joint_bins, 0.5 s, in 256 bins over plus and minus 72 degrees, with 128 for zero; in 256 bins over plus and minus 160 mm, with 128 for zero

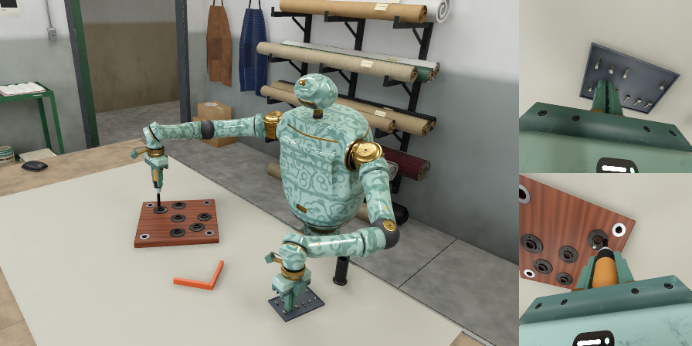R joints 88 50 -62 72 120 -127 63, 598 -406 146, 2 0 -100, 1 -100 0, 31. L joints 68 47 -57 83 103 -113 -30, 564 340 15, 0 0 -100, -100 9 0, 3. Torso joints 227. Base. Camera 1249 939 863, -61 -68 -42, -75 66 4

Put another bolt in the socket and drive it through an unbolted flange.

128 128 128 128 128 128 128 1 131 129 128 130 132 124 131 0 128 128 128 128
